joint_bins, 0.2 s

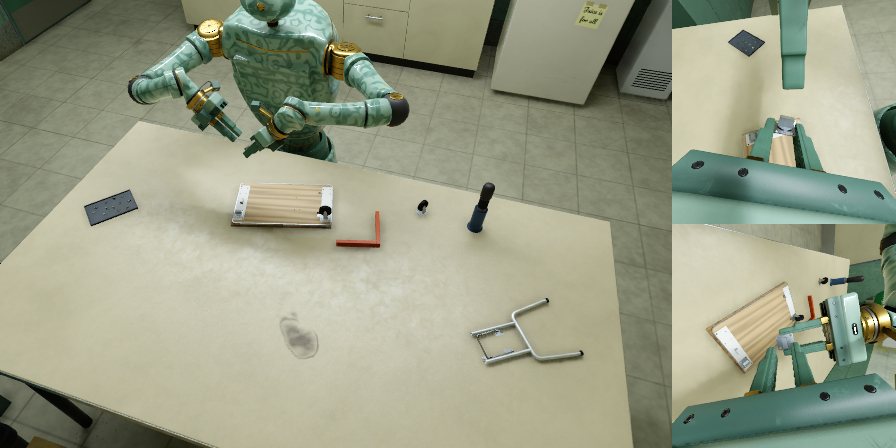R joints 90 29 -56 107 -110 85 -137, 510 19 988, 3 75 -66, -12 66 74, 20. L joints 109 49 -84 113 125 -65 -26, 522 72 949, 11 -67 -73, -95 14 -28, 26. Torso joints 180. Base. Camera 1450 644 1854, -62 -20 -76, -31 95 1

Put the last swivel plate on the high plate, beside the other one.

124 123 124 126 123 121 129 47 128 128 128 128 128 128 128 0 128 128 128 128
